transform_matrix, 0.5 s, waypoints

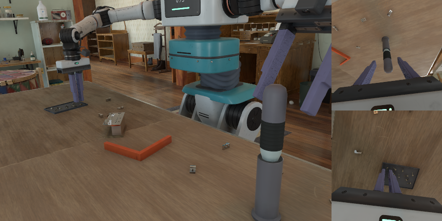R 466 -312 29, 0 1 -100, 98 21 0, 14. L 446 608 203, 49 -8 -87, 16 99 0, 80. Base. Camera 829 835 323, -55 -78 -30, -81 59 -5
right matrix: -0.213 0.977 0.003 0.466 0.977 0.213 0.005 -0.312 0.004 0.004 -1.000 0.029; gripper: 0.014
left matrix: -0.856 0.155 0.494 0.446 0.133 0.988 -0.081 0.608 -0.500 -0.003 -0.866 0.203; gripper: 0.080
base: 0.000 0.000 0.000

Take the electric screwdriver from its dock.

right matrix: -0.213 0.977 0.004 0.466 0.977 0.212 0.005 -0.313 0.004 0.005 -1.000 0.027; gripper: 0.009
left matrix: -0.862 0.159 0.482 0.453 0.136 0.987 -0.081 0.608 -0.489 -0.004 -0.872 0.196; gripper: 0.060
